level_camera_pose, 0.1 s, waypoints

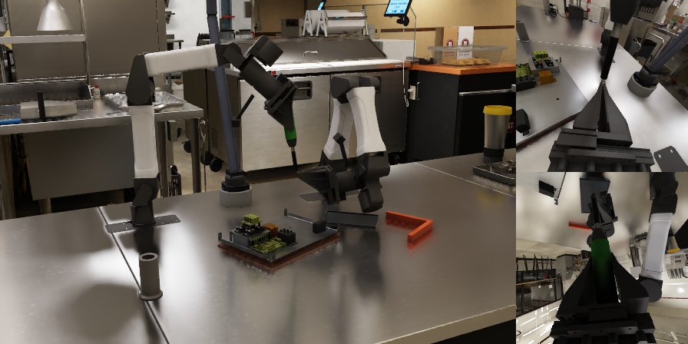R 78 284 1485, 74 67 2, -3 0 100, 30. L 112 418 1487, -98 15 -11, -11 0 99, 1. Camera 1307, 0 26 96, 100 2 0
R520571621574567502497500600030 L528605622402515489489500599001

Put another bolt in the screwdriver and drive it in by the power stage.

R520571621574567502497500600020 L528605622402515489489500599000
